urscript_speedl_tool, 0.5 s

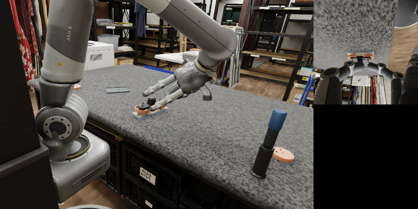R 89 266 696, -34 79 51, -83 0 -55, 8, tips 0 -16 160, 30 122 159, 0 15 162, -30 125 157. Base. Camera 427, 3 40 92, 100 -7 0

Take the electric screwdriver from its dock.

speedl(in_tool([0.000, 0.000, 0.000, 0.00, 0.00, 0.00]), a=5)
rq_move(0)
set_thumb([0.000, -0.130, 0.023])
set_index([0.000, -0.063, 0.036])
set_middle([0.000, 0.139, 0.023])
set_ring([0.000, 0.000, 0.000])
set_base([0.000, 0.000, 0.000])
